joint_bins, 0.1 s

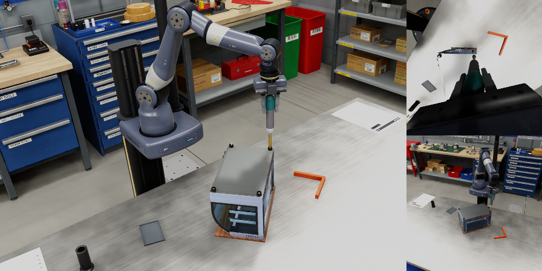R joints -31 35 68 0 77 62, 489 264 372, 0 0 -100, 51 86 0, 35. Torso joints 590. Base. Camera 1556 -665 1088, -75 44 -50, 55 83 -9

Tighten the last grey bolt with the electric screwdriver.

128 127 126 128 131 128 1 128 128 128 128
